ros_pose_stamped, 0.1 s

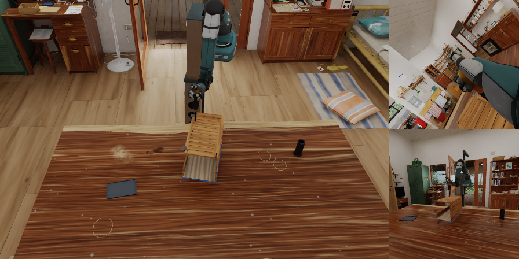R 22 -623 390, 51 -86 8, -86 -50 5, 0, tips 69 93 79, 22 37 75, 5 33 68. Base. Camera 158 -1765 1282, -11 72 -69, 99 15 1
pose: {position: {x: 0.0220, y: -0.6228, z: 0.3902}, orientation: {x: 0.599, y: -0.322, z: 0.627, w: 0.380}}
gripper: {position: 0.0000}
thumb: {thumb_x: 0.0692, thumb_y: 0.0928, thumb_z: 0.0789}
index: {index_x: 0.0218, index_y: 0.0373, index_z: 0.0749}
middle: {middle_x: 0.0046, middle_y: 0.0325, middle_z: 0.0675}
base: {forward: 0.0000, left: 0.0000, turn_left: 0.000}

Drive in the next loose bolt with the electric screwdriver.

pose: {position: {x: 0.0209, y: -0.6225, z: 0.3961}, orientation: {x: 0.596, y: -0.322, z: 0.630, w: 0.380}}
thumb: {thumb_x: 0.0641, thumb_y: 0.0956, thumb_z: 0.0795}
index: {index_x: 0.0224, index_y: 0.0374, index_z: 0.0670}
middle: {middle_x: 0.0047, middle_y: 0.0355, middle_z: 0.0585}
